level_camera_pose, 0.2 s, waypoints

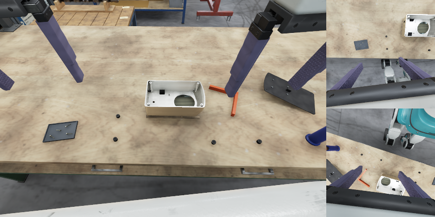R 200 209 204, 0 100 0, -99 0 -14, 128. L -242 205 220, 1 100 0, 99 -1 15, 128. Base. Head -5 55. Camera 1290, 0 82 58, 100 0 0
R550552301500600500401500486128 L439551305501600500599499515128 B500500500 E500500

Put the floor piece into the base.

R552552300500600500401500488128 L442551307501600500599499511128 B500500506
